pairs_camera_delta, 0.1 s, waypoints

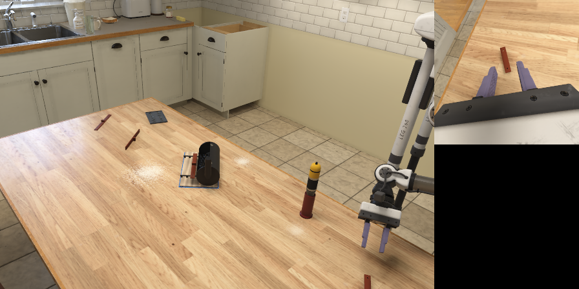R 463 303 1080, -31 91 -27, -92 -22 32, 39. Base. Camera 891, 4 -87 -50

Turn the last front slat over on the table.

position x=+2 y=+39 z=+18 rotation rx=-0.3 ry=-0.8 rz=-0.5 grip=-2 | base forward=+0 left=+0 turn_left=+0.0
